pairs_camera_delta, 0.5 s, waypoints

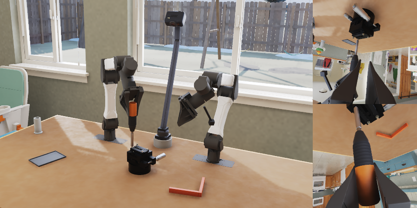R -105 43 1476, 25 89 -39, 92 -9 38, 36. L 104 85 1471, -81 57 14, 3 28 -96, 17. Camera 728, 2 -96 -28

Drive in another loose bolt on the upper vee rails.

R: position x=+0 y=+2 z=-1 rotation rx=-0.5 ry=+0.2 rz=-0.2 grip=-10 | L: position x=+0 y=+0 z=+0
